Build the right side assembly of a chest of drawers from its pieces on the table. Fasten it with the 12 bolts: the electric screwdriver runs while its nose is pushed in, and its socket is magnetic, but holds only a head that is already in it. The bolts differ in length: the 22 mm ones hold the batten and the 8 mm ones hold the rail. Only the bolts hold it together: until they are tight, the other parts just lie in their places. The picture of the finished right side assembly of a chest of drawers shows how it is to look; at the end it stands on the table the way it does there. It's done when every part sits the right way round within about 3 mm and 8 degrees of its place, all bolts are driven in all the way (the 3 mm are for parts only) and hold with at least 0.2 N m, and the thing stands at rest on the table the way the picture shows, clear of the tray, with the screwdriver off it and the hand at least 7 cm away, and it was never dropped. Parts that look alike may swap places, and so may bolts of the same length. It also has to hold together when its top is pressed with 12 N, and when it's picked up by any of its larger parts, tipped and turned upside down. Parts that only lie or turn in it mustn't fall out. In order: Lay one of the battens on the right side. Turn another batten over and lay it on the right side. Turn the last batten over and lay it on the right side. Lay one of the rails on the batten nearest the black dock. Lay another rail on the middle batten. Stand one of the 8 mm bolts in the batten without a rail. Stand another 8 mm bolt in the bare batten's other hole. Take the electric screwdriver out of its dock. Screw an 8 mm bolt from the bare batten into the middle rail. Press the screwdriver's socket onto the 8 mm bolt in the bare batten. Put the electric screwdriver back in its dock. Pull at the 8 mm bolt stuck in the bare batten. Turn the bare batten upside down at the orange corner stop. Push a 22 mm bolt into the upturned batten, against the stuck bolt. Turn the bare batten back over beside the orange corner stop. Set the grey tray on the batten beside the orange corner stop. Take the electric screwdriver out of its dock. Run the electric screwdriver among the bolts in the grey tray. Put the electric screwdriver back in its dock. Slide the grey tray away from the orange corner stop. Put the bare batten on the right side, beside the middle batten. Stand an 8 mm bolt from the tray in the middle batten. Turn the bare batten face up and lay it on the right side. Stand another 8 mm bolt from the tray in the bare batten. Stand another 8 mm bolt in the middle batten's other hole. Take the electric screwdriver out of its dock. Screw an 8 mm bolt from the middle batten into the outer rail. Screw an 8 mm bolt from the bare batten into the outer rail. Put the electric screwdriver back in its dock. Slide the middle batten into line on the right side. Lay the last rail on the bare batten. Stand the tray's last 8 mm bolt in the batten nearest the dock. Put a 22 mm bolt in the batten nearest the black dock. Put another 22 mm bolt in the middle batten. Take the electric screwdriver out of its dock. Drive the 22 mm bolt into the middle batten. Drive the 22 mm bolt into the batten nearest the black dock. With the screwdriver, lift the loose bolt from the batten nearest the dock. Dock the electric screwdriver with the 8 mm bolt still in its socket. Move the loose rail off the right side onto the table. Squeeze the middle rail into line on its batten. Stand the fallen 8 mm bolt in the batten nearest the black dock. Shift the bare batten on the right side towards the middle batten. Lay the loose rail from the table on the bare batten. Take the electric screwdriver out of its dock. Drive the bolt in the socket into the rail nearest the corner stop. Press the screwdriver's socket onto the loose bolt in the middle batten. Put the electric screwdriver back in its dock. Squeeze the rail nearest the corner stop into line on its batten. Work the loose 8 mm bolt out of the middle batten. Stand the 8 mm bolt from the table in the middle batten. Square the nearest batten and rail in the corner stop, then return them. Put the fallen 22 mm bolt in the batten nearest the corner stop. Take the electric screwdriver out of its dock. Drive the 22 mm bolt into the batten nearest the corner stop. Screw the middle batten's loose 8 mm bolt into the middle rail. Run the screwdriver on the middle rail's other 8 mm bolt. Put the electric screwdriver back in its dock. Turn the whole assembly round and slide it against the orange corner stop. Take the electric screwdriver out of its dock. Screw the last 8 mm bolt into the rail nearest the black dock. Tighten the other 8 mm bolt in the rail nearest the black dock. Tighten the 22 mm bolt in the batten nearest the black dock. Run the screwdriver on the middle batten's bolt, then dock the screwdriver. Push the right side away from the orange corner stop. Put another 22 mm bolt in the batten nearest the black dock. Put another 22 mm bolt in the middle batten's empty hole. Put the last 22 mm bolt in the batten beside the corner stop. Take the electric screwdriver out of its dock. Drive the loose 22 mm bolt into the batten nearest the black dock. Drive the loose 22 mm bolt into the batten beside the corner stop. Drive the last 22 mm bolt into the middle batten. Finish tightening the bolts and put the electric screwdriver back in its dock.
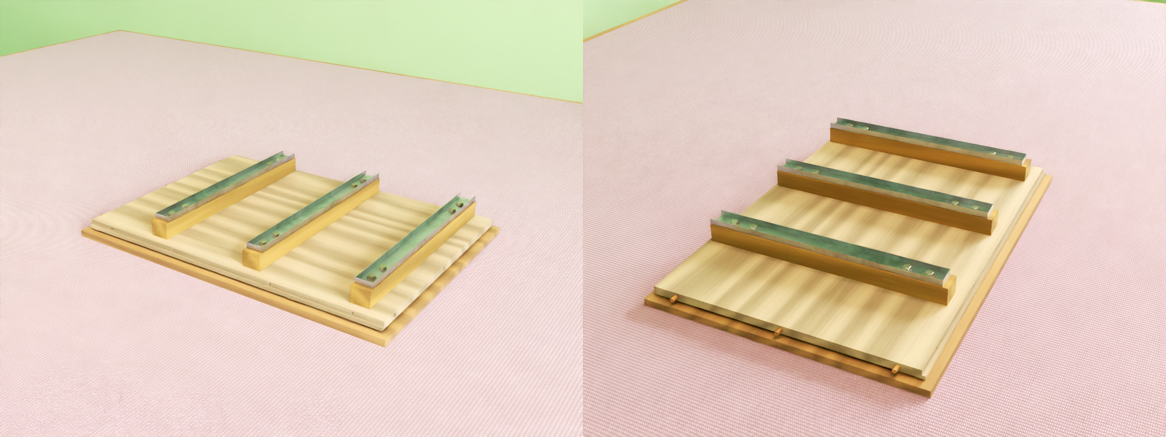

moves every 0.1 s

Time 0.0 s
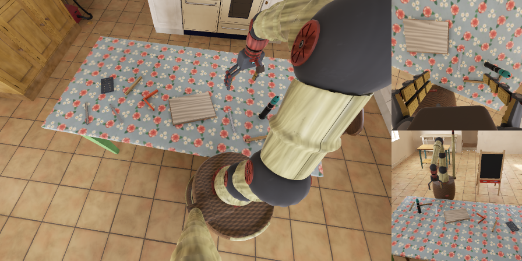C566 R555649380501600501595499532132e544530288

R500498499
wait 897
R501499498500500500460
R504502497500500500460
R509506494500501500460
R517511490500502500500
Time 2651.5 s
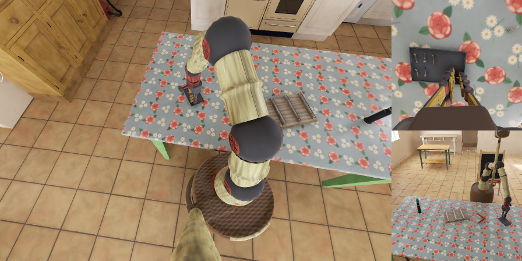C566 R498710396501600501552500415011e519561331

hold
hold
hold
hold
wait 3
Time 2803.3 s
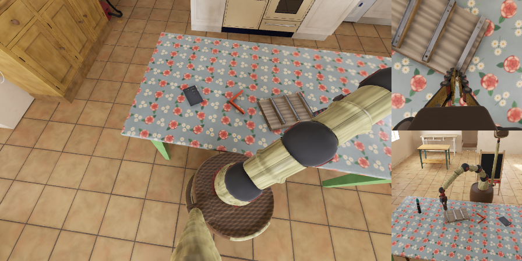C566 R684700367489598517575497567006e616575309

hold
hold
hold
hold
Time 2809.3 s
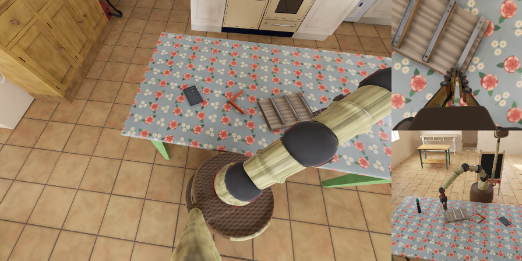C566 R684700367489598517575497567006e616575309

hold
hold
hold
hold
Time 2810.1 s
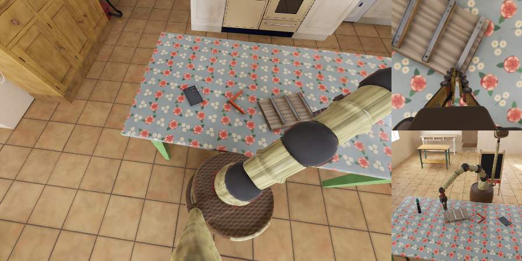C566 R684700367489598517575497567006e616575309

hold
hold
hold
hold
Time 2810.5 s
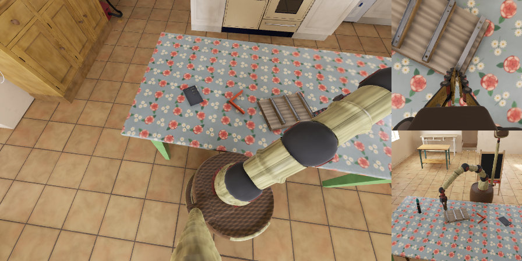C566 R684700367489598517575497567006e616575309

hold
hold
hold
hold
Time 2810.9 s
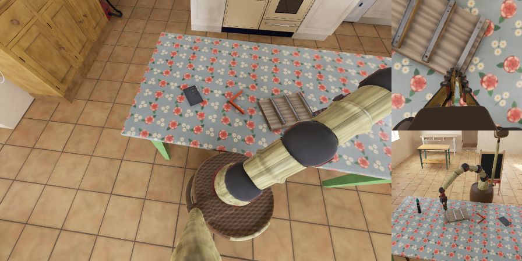C566 R684700367489598517575497567006e616575309

hold
hold
hold
R500497498
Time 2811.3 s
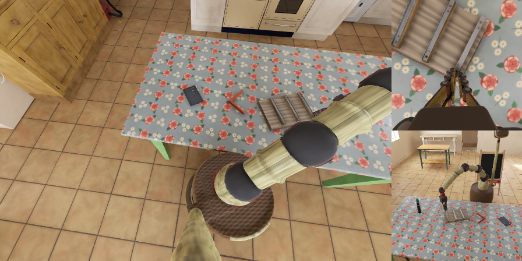C566 R684700367489598517575497567006e616575309

R500496498
R500495499
R499495499
R499495499
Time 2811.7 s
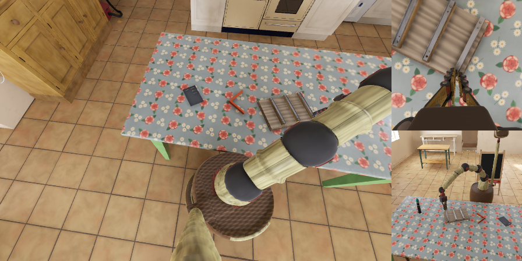C566 R684699367489598517575497567006e616574309

hold
hold
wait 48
R500499500
R499500500
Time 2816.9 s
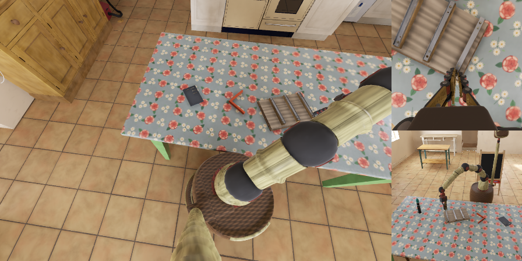C566 R684698367489598517575497567006e616574309

R499501499
R499501499
R499500499
R499500499
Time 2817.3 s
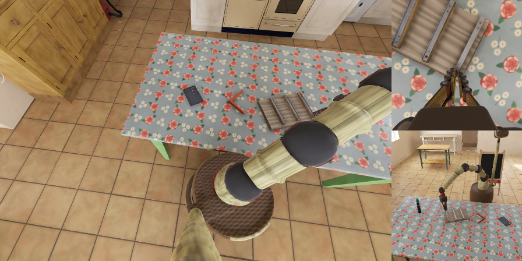C566 R684700367489598517575497567006e616575309

R499500498
R499501498
R499502499
R499498499
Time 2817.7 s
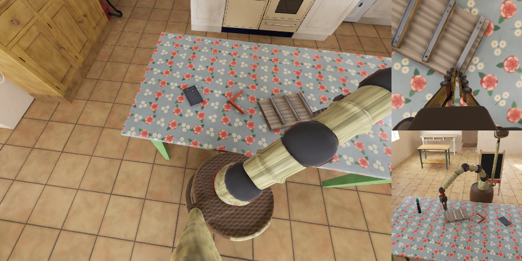C566 R684700367489598517575497567006e617575310

hold
hold
hold
hold
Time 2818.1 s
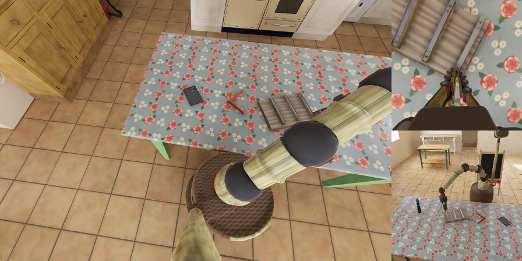C566 R684700367489598517575497567006e616575309

hold
hold
hold
hold
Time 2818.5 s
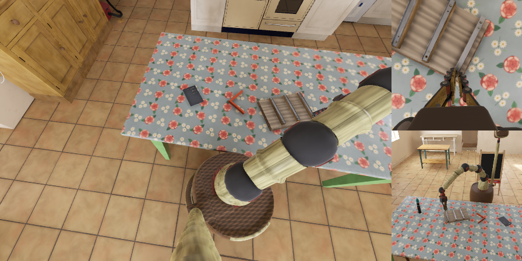C566 R684700367489598517575497567006e616575309

hold
hold
hold
hold
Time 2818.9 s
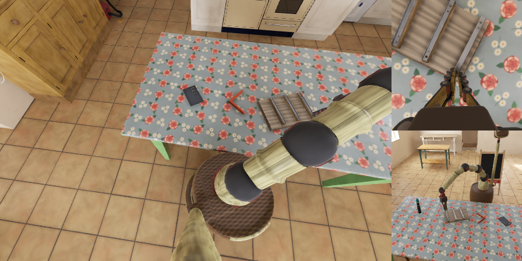C566 R684700367489598517575497567006e616575309

hold
hold
hold
hold
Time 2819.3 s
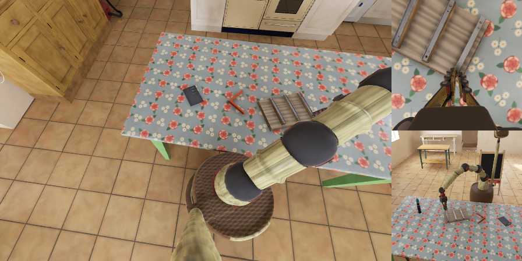C566 R684700367489598517575497567006e616575309

hold
hold
hold
hold
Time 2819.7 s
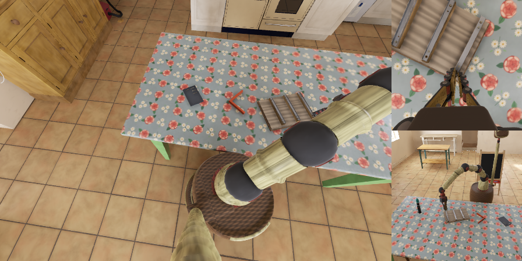C566 R684700367489598517575497567006e616575309

hold
hold
hold
hold
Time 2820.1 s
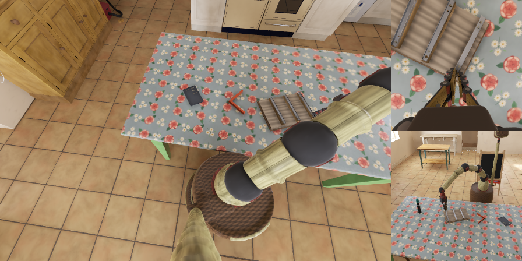C566 R684700367489598517575497567006e616575309

hold
hold
hold
hold
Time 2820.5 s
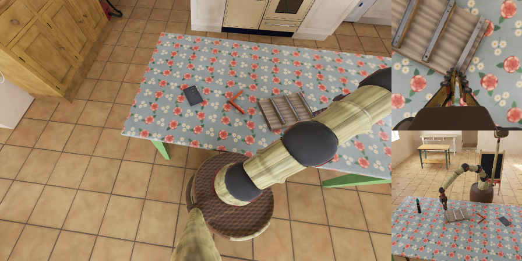C566 R684700367489598517575497567006e616575309

R500499498
R500500498
R499501498
R499498499
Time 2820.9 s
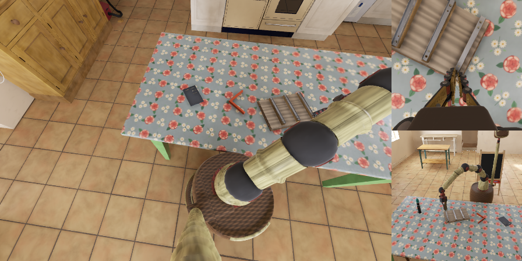C566 R684700367489598517574497567006e617575309

hold
hold
hold
hold
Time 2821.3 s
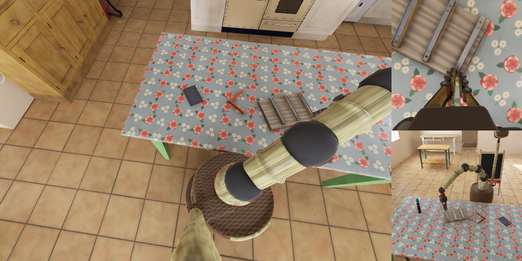C566 R684700367489598517575497567006e616575309

hold
hold
hold
hold
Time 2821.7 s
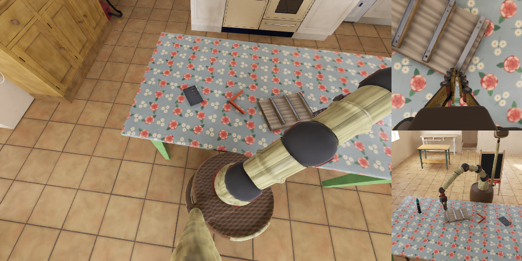C566 R684700367489598517575497567006e616575309

hold
hold
hold
hold
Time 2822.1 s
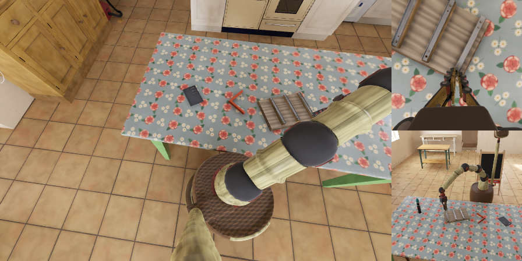C566 R684700367489598517575497567006e616575309

hold
hold
hold
hold
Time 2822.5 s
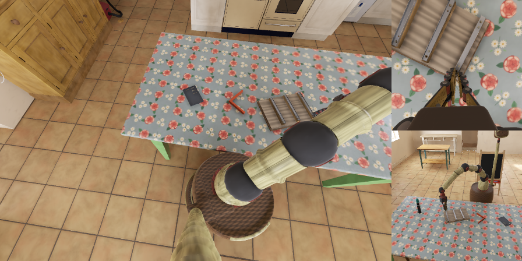C566 R684700367489598517575497567006e616575309

hold
hold
hold
hold
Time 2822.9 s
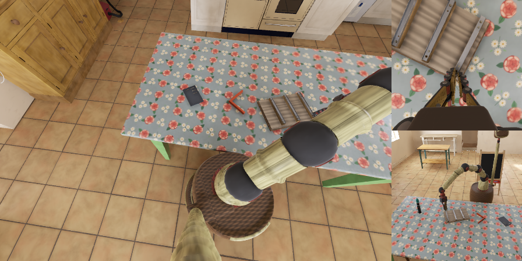C566 R684700367489598517575497567006e616575309

hold
hold
hold
hold
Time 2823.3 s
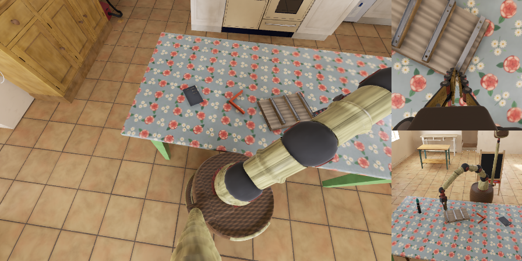C566 R684700367489598517575497567006e616575309

hold
hold
hold
hold
